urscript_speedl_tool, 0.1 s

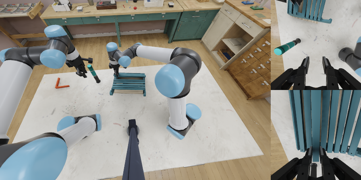R -169 692 576, -3 100 0, -2 0 -100, 18. L -359 517 436, 0 100 0, 21 0 -98, 36. Camera 847, 0 87 50, 100 0 0

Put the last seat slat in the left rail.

speedl(in_tool([-0.002, 0.001, 0.062, 0.00, 0.00, 0.00]), a=5) # right
rq_move(255) # right
speedl(in_tool([0.000, 0.000, 0.000, 0.00, 0.00, 0.00]), a=5) # left
rq_move(146) # left
